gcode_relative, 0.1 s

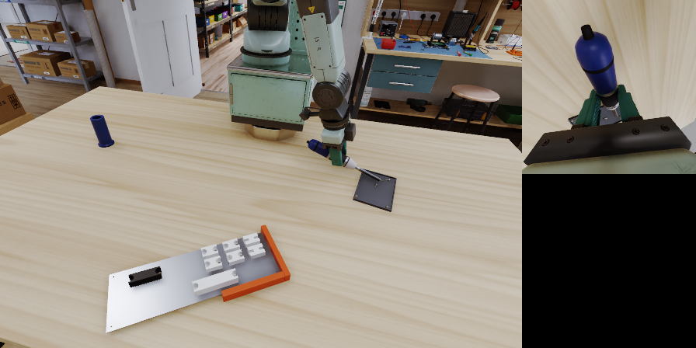R 213 240 816, -23 26 -94, -93 21 29, 32. Camera 897 161 1247, -77 -16 -61, -23 97 3

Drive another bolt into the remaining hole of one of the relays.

G91 G1 X0.1 Y1.1 Z0.0 A0.0 B0.0 C0.0 S0.4
